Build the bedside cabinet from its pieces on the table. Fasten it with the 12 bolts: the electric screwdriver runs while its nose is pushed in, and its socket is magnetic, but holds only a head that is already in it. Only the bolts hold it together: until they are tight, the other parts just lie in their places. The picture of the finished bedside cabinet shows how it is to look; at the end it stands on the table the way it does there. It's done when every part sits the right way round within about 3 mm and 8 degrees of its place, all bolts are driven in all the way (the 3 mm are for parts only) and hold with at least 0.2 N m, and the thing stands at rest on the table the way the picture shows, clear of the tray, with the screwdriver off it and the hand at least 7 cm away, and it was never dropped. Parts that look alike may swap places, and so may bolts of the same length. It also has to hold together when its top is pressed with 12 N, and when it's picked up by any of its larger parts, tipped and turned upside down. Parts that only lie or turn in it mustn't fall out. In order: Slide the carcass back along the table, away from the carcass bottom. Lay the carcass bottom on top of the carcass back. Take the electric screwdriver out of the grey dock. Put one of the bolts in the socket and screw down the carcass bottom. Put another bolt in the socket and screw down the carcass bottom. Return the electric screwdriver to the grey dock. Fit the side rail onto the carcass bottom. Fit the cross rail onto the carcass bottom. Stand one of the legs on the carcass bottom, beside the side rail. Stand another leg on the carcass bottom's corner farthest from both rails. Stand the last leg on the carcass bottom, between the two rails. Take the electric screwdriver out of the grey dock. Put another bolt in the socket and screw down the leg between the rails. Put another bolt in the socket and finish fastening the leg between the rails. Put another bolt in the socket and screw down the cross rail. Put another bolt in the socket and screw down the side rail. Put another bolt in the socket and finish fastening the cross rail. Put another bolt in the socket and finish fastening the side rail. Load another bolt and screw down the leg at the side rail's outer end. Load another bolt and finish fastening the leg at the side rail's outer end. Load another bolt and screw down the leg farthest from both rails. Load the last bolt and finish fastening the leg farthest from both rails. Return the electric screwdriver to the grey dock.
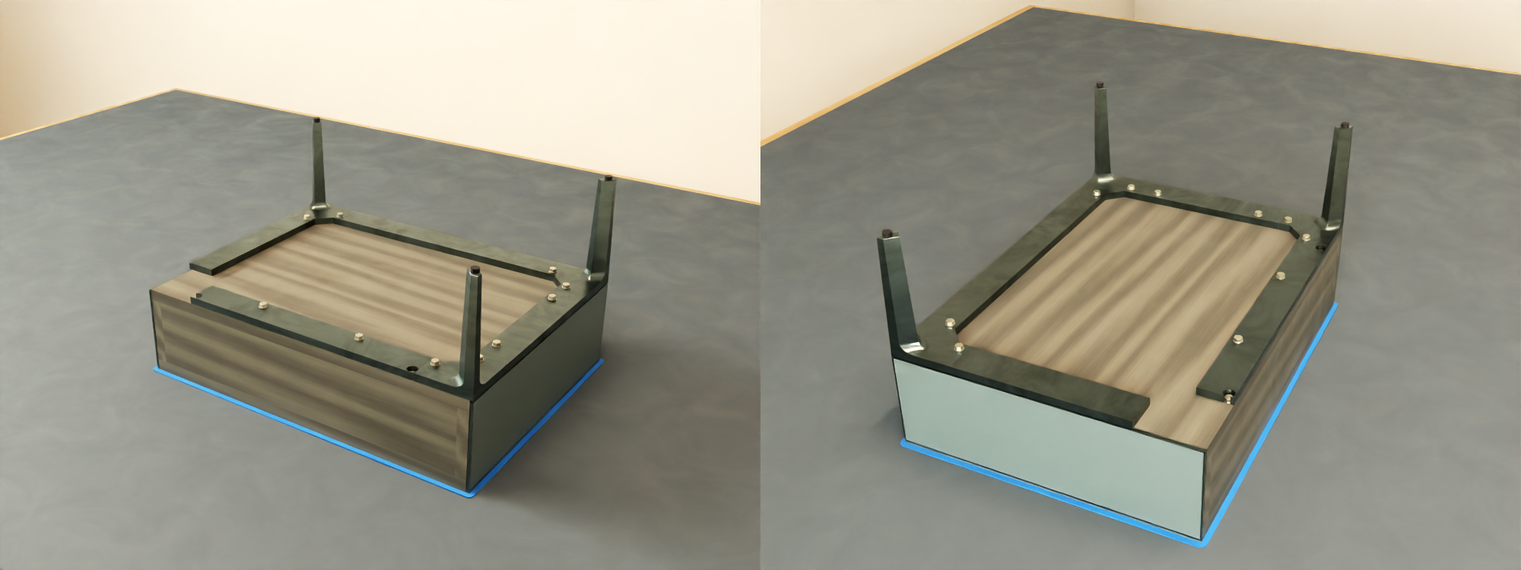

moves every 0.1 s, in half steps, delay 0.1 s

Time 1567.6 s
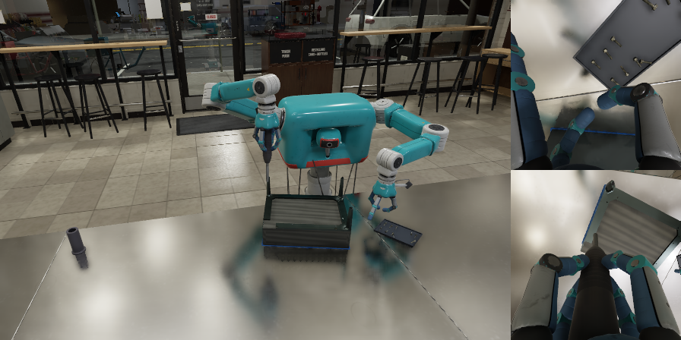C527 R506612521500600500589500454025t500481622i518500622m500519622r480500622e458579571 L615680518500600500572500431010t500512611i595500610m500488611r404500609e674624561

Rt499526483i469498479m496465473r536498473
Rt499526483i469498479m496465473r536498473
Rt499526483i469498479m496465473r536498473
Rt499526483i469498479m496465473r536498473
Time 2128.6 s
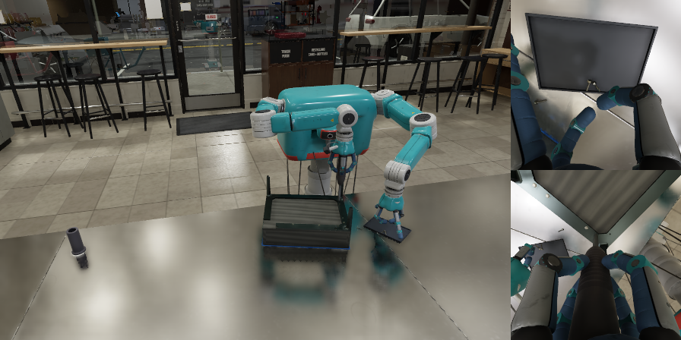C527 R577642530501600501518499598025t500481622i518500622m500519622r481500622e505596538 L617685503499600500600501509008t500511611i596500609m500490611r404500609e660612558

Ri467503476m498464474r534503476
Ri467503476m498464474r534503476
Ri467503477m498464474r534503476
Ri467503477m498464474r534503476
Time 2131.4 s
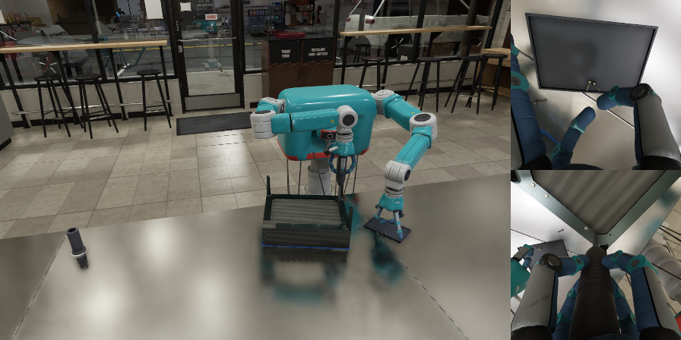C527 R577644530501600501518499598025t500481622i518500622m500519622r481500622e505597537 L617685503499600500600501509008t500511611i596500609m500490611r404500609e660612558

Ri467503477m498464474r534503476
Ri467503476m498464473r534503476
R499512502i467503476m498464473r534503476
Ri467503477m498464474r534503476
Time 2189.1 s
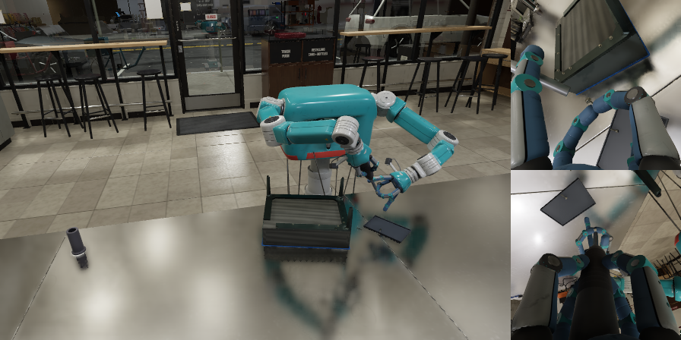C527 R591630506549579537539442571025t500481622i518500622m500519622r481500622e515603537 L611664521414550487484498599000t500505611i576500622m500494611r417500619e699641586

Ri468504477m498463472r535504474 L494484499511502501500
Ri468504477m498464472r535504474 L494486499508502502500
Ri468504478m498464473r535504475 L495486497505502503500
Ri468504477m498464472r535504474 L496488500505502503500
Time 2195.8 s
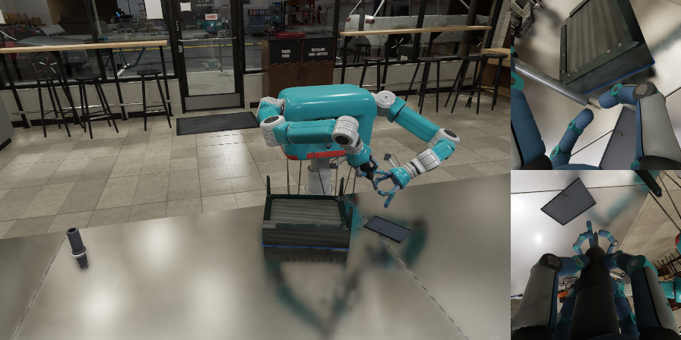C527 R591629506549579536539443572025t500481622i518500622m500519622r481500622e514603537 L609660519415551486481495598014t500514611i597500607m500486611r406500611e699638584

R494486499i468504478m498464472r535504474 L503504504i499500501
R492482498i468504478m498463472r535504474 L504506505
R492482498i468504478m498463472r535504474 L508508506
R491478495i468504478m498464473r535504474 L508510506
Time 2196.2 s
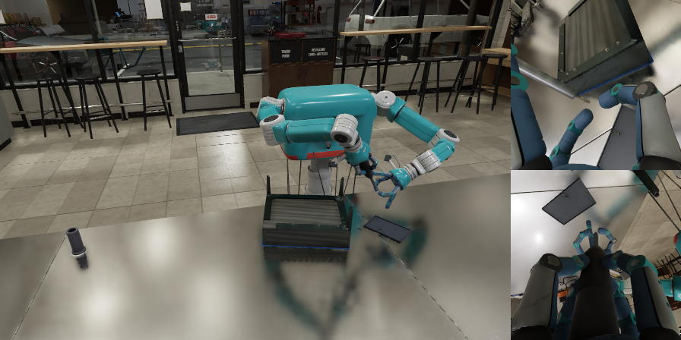C527 R590627505549579536539443572025t500481622i518500622m500519622r481500622e514602537 L610662520415551486481495598014t500514611i597500608m500486611r404500609e699639585

R489476494i468504478m498464473r535504474 L508512506500500496500
R487474504496494503500i468504478m498464473r535504474 L507516499506492485500t500499500i499500501m500502499
R484470519488488505500i468504478m498463472r535504474 L503522490515482472500t500497498i496500504m500506497r502500502e500454475
R482468534482482509500i468504478m498463472r535504474 L501528485520476461500t500496498i495500504r505500504
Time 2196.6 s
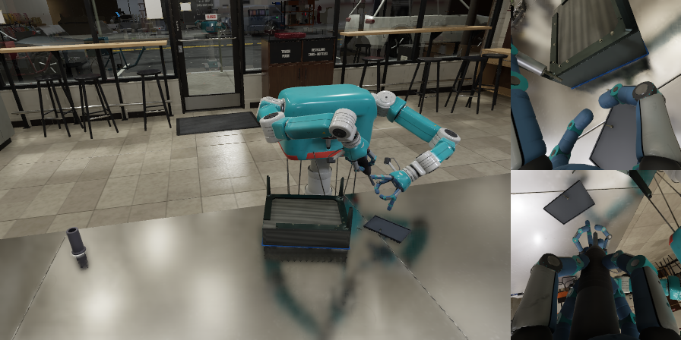C527 R587622505546582535537447576025t500481622i519500623m500520623r481500622e513599537 L611667519422561484474492596012t500513610i597500608m500488610r404500609e700635583

R483468545481478510500i467504477m498462471r534504475 L502530479524472454500t500496498m500506497r507500506
R482468552480476512500i466504475m498461468r534504476e475470505 L505530473526468450500i495500504
R480470555480474512500t500524485i465504474m498461468r534504477 L506530471526466450500t500497499i495500504m500503498r505500504
R479468552480474512500i467504476m498464472r535504475 L503536477526468450500t500498500i494500504m500502500r505500503
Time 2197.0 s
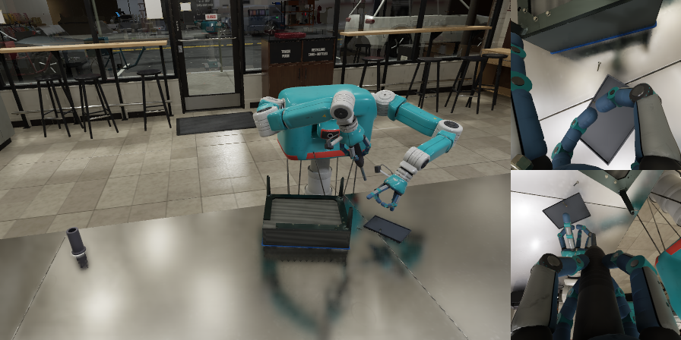C527 R583616515534590527527463589025t500481622i519500623m500519623r481500622e507593538 L613675514452586484450489586002t500509608i590500614m500493607r411500614e691623572

R483470550480476512500i467504476m498464472r535504475 L502538479525468448500t500502503i506500495m500496504r493500494
R484472548480476512500i467504476m498464472r535504475 L501536480523470451500r494500495
R480474548480476512500i467504476m498464472r535504475 L500532482520474456500m500496503r492500493
R477478549482476513500i467504476m498464472r535504475e484472510 L500522487518480466500r496500496
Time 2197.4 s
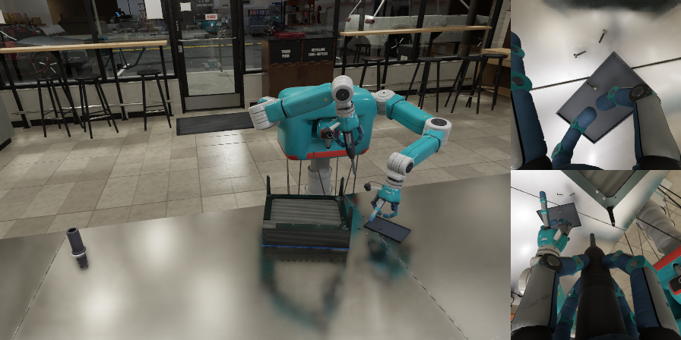C527 R578611525521596517513480597025t500481622i519500623m500519623r481500622e504587539 L615684509489599495429496571007t500510611i595500610m500490611r407500611e672618562

R476482551482474513500i467504476m498464473r535504476e483464511 L497512492512486477500
R478492547483474516500i467504476m498464473r534504476e485462512 L499506497505492487500
R481506542485474517500i467504475m498464472r534504475 L500500500500498496500
R488530532488478514500i467504476m498464472r534504475e495496504
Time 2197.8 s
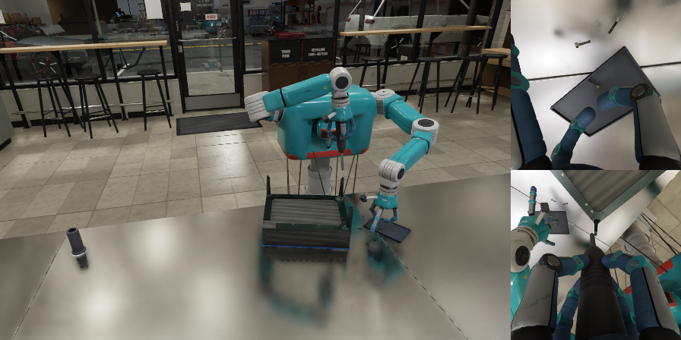C527 R573611535508599507494493600025t500481622i519500623m500519623r481500622e501580541 L615686508501600500424500566008t500511611i596500609m500490611r404500608e663618560

R494556520491486509500i467504476m498464472r534504476
R497572510495492506500i467504476m498464472r534504476
R501578503i467504476m498464472r534504476
R502570501i467504476m498464472r534504476
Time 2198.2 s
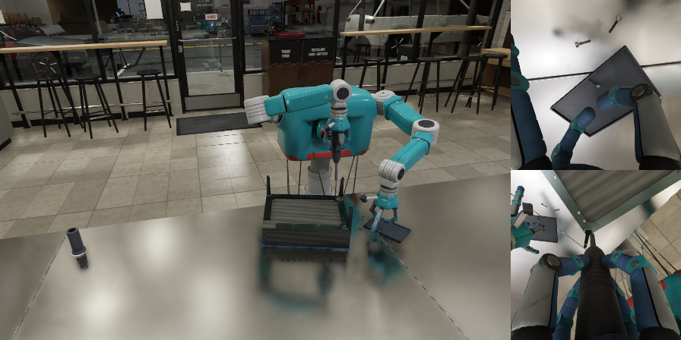C527 R572627537502600503487498599025t500481622i518500623m500519623r481500622e500587540 L615686508500600500425500566008t500511611i596500609m500490611r404500608e663618560

R499552502i467504476m498464472r534504476
R498534504i467504476m498464472r534504476
R498520504i467504476m498464472r534504476
R500508504i467504476m498464472r534504476
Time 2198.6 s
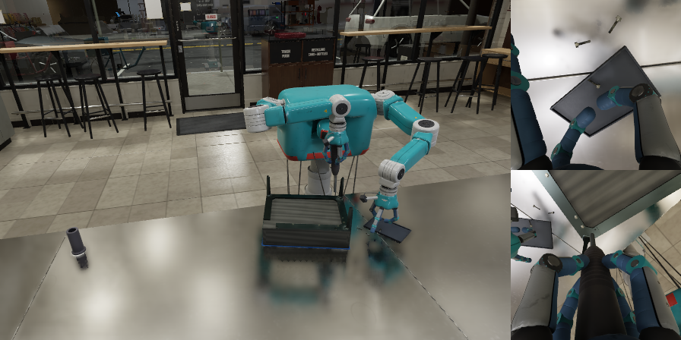C527 R572636537502600503488497599025t500481622i518500623m500519623r481500622e499592539 L615686508500600500425500566008t500511611i596500609m500490611r404500608e663618560

Ri467504476m498464472r534504476
Ri467504476m498464472r534504476
Ri467504476m498464472r534504476
Ri467504476m498464472r534504476
Ri467504476m498464472r534504476
Ri467504476m498464472r534504476
Ri467504475m498464472r534504476
Ri467504475m498464472r534504476
Ri467504475m498464471r534504476
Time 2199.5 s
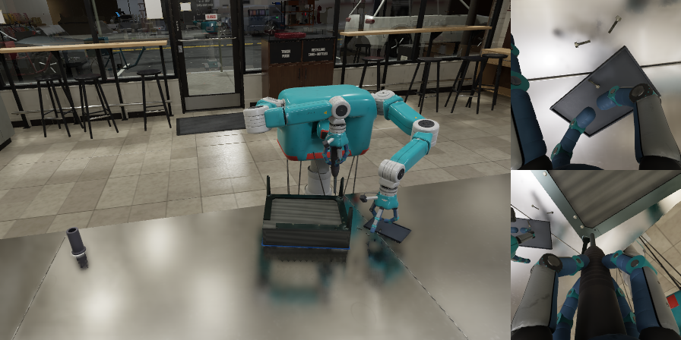C527 R572637537502600503488497599025t500481622i518500623m500519623r481500622e499593539 L615686508500600500425500566008t500511611i596500609m500490611r404500608e663618560

Ri467504475m498464471r534504476
Ri467504475m498464471r534504476
Ri467504476m498464472r534504477
Ri467504476m498464472r534504477
Ri467504476m498464472r534504477
Ri467504475m498464471r534504476
Ri467504475m498464471r534504476
Ri467504475m498464471r534504476
Ri467504475m498464471r534504476
Ri467504475m498464471r534504476
Ri467504475m498464471r534504476
Ri467504475m498464471r534504476
Ri467504475m498464472r534504477
Ri467504475m498464472r534504477
Ri467504475m498464472r534504477
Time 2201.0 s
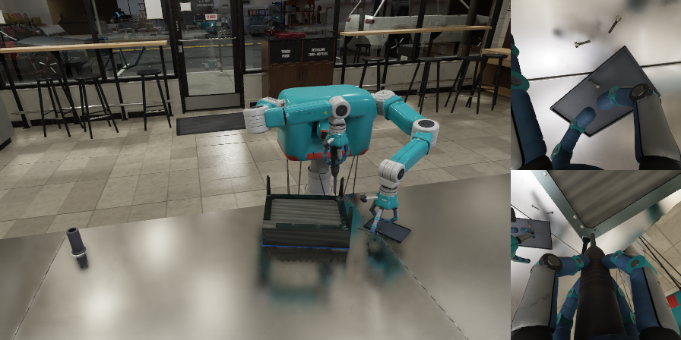C527 R572637537502600503488497599025t500481622i518500623m500519623r481500622e499593539 L615686508500600500425500566008t500511611i596500609m500490611r404500608e663618560

Ri467504475m498464471r534504476
Ri467504475m498464471r534504476
Ri467504475m498464471r534504476
Ri467504475m498464472r534504477
Ri467504475m498464472r534504477
Ri467504475m498464471r534504477
Ri467504475m498464471r534504477
Ri467504475m498464471r534504477
Ri467504475m498464471r534504477
Ri467504475m498464471r534504477
Ri467504475m498464471r534504477
Ri467504475m498464471r534504477
Ri467504475m498464471r534504477
Ri466504475m498464471r534504477
Ri466504475m498464471r534504477
Ri466504475m498464471r534504477
Ri466504475m498464471r534504477
Rt500524485i466504475m498464471r534504477
Ri466504475m498464471r534504477
Ri466504475m498464471r534504477
Ri466504475m498464471r534504477
Ri466504475m498464471r534504477
Ri466504475m498464471r534504477
Ri466504474m498464471r534504477
Ri466504474m498464471r534504477
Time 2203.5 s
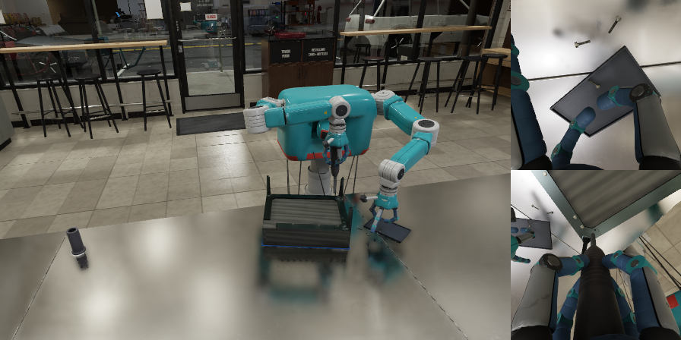C527 R572637537502600503488497599025t500481622i518500623m500519623r481500622e499593539 L615686508500600500425500566008t500511611i596500609m500490611r404500608e663618560

Ri466504474m498464471r534504477
Ri466504474m498464471r534504477
Ri466504474m498464471r534504477
Ri466504474m498464471r534504477
Ri466504474m498464471r534504477
Ri466504474m498464471r534504477
Ri466504474m498464471r534504477
Ri466504474m498464471r534504477
Ri466504474m498464471r534504477
Ri466504474m498464471r534504477
Ri466504474m498464471r534504477
Ri466504474m498464471r534504477
Ri466504474m498464471r534504477
Ri466504474m498464470r534504477
Ri466504474m498464470r534504477
Ri466504474m498464471r534504477
Ri466504474m498464471r534504477
Ri466504474m498464471r534504477
Ri466504474m498464471r534504477
Ri466504474m498464471r534504477
Ri466504474m498464471r534504477
Ri466504474m498464471r534504477
Ri466504474m498464471r534504477
Ri466504474m498464471r534504477
Ri466504474m498464471r534504477
Ri466504474m498464471r534504477
Ri466504474m498464471r534504477
Ri466504474m498464471r534504477
Ri466504474m498464471r534504478
Ri466504474m498464471r534504478
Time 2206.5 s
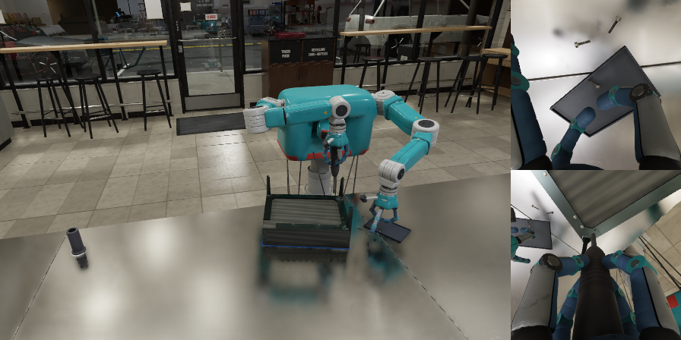C527 R572637537502600503488497599025t500481622i518500622m500519622r481500622e499593539 L615686508500600500425500566008t500511611i596500609m500490611r404500608e663618560

Ri466504474m498464471r534504477
Ri466504474m498464471r534504477
Ri466504474m498464471r534504477
Ri466504474m498464471r534504477
Ri466504474m498464471r534504477
Ri466504474m498464471r534504477
Ri466504474m498464471r534504477
Ri466504474m498464471r534504477
Ri466504474m498464471r534504477
Ri466504474m498464471r534504477
Ri466504474m498464471r534504477
Ri466504474m498464471r534504477
Ri466504474m498464471r534504477
Ri466504474m498464471r534504477
Ri466504474m498464471r534504477
Ri466504474m498464471r534504477
Ri466504474m498464471r534504476
Ri466504474m498464471r534504476
Ri466504474m498464471r534504476
Ri466504474m498464471r534504477
Ri466504474m498464471r534504477
Ri466504474m498464471r534504476
Ri466504474m498464471r534504476
Ri466503474m498464471r534504476
Ri466503474m498464471r534504476
Ri466503474m498464471r534504476
Ri466503474m498464471r534504476
Ri466503474m498464471r534504476
Ri466503474m498464471r534504476
Ri466503474m498464471r534504476
Ri466503474m498464471r534504476
Ri466503474m498464471r534504476
Ri466503474m498464471r534504476
Ri466503474m498464471r534504476
Ri466503474m498464471r534504476
Ri466503474m498464471r534504476
Ri466503474m498464471r534504476
Ri466503474m498464471r534504476
Ri466503474m498464471r534504476
Ri466503474m498464471r534504476
Ri466503474m498464471r534503476
Ri466503474m498464471r534503476
Ri466503474m498464471r534503476
Ri466503474m498464471r534503476
Ri466503474m498464471r534503476
Ri466503474m498464471r534503476
Ri466503474m498464471r534503476
Ri466503474m498464471r534503476
Ri466503474m498464471r534503476
Ri466503474m498464471r534503476
Ri466503474m498464471r534503476
Ri466503474m498464471r534503476
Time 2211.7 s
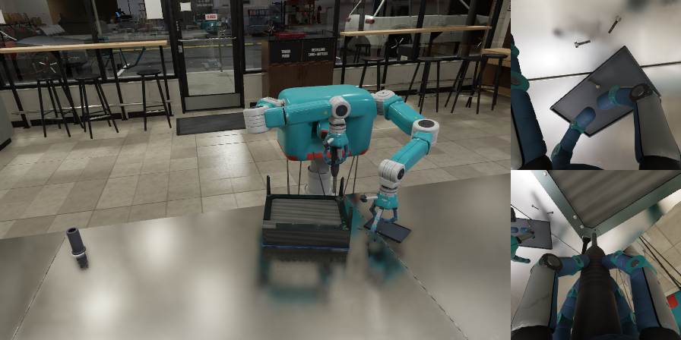C527 R572637537502600503488497599025t500481622i518500622m500519622r480500622e499593539 L615686508500600500425500566008t500511611i596500609m500490611r404500608e663618560

Ri466503474m498464471r534503476
Ri466503474m498464471r534503476
Ri466503474m498464471r534503476
Ri466503474m498464471r534503476
Rt499524486i466503474m498464472r534503476
Ri466503474m498464472r534503476
Ri466503474m498464472r534503476
Ri466503474m498464471r534503476
Ri466503474m497464471r534503476
Ri466503474m497464471r534503476
Ri466503474m497464471r534503476
Ri466503474m497464471r534503476
Ri466503474m497464471r534503476
Ri466503474m497464472r534503476
Ri466503474m497464472r534503476
Ri466503474m497464472r534503476
Ri466503474m497464472r534503476
Ri466503474m497464472r534503476
Ri466503474m497464472r534503476
Ri466503474m497464472r534503476
Ri466503474m497464472r534503476
Ri466503474m497464472r534503476
Ri466503474m497464472r534503476
Ri466503474m497464472r534503476
Ri466503474m497464472r534503476
Ri466503474m497464472r534503476
Ri466503474m497464472r534503476
Ri466503474m497464472r534503476
Ri466503474m497464472r534503476
Ri466503474m497464472r534503476
Ri466503474m497464472r534503476
Ri466503474m497464472r534503476
Ri466503474m497464472r534503476
Ri466503474m497464472r534503476
Ri466503474m497464472r534503476
Ri466503474m497464472r534503476
Ri466503474m497464472r534503476
Ri466503474m497464472r535503476
Ri466503474m497464472r535503476
Ri466503474m497464472r535503476
Ri466503474m497464472r534503476
Ri466503474m497464472r534503476
Ri466503474m497464472r535503476
Ri466503474m497464472r535503476
Ri466503474m497464472r535503476
Ri466503474m497464472r535503476
Ri466503474m497464472r535503476
Ri466503474m497464472r535503476
Ri466503474m497464472r535503476
Ri466503474m497464472r535503476
Ri466503474m497464472r535503476
Ri466503474m497464472r535503476
Ri466503474m497464472r535503476
Ri466503474m497464472r535503476
Ri466503474m497464472r535503476
Ri466503474m497464472r535503476
Ri466503474m497464472r535503476
Ri466503474m497464472r535503476
Ri466503474m497464472r535503476
Ri466503474m497464472r535503476
Ri466503474m497464472r535503476
Ri466503474m497464472r535503476
Ri466503474m497464472r535503476
Ri466503474m497464472r535503476
Ri466503474m497464472r535503476
Ri466503474m497464472r535503476
Ri466503474m497464472r535503476
Ri466503474m497464472r535503476
Ri466503474m497464472r535503476
Ri466503474m497464472r535503476
Ri466503474m497464472r535503476
Ri466503474m497464472r535503476
Ri466503474m497464472r535503476
Rt499524485i466503474m497464472r535503475
Rt499524485i466502474m497464472r535503475
Rt499524486i466502474m497464472r535503476
Rt499524486i466502474m497464472r535503476
Rt499524486i466502474m497464472r535503476
Rt499524485i466502474m497464472r535503475
Rt499524485i466502474m497464472r535503475
Rt499524485i466502474m497464472r535502475
Rt499524486i466502474m497464472r535502476
Rt499524486i466502474m497464472r535502476
Rt499524485i466502474m497464472r535502475
Rt499524485i466502474m497464472r535502475
Rt499524485i466502473m497464472r535502475
Rt499524485i466502473m497464472r535502475
Rt499524485i466502474m497464472r535502475
Rt499524485i466502474m497464472r535502475
Rt499524485i466502474m497464472r535502475
Rt499524485i466502474m497464472r535502475
Rt499524485i466502474m497464472r535502475
Rt499524485i466502474m497464472r535502475
Rt499524485i466502474m497464472r535502475
Rt499524485i466502474m497464472r535502475
Rt499524485i466502474m497464472r535502475
Rt499524485i466502474m497464472r535502475
Rt499524485i466502474m497464472r535502475
Rt499524485i466502474m497464472r535502475
Rt499524485i466502474m497464472r535502475
Rt499524485i466502474m497464472r535502475
Rt499524485i466502474m497464472r535502475 L499496502
Rt499524485i466502474m497464472r535502475 L497492501500494500500
Rt499524485i466502474m497464472r535502475 L494486499500488500500
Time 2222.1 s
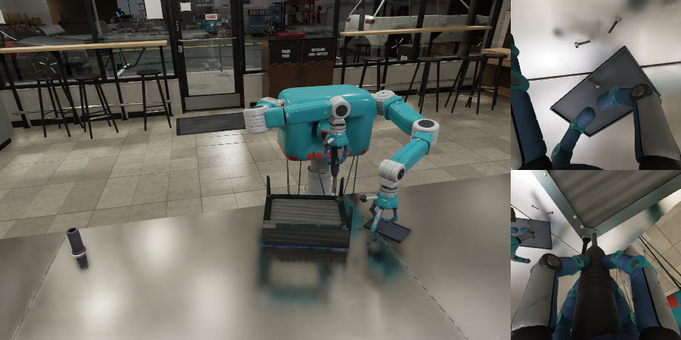C527 R572637537502600503488497599025t500481622i518500622m500519622r480500622e499593539 L615686508500600500424500565008t500511611i596500609m500490611r404500608e663618560

Rt499524485i466502474m497464472r535502475 L489476499500476500500
Rt499524485i466502474m497464472r535502475 L485466499500460500500
Rt499524485i466502474m497464472r535502475 L479458498500450500500
Rt499524485i466502474m497464472r535502475 L474454498500444500500
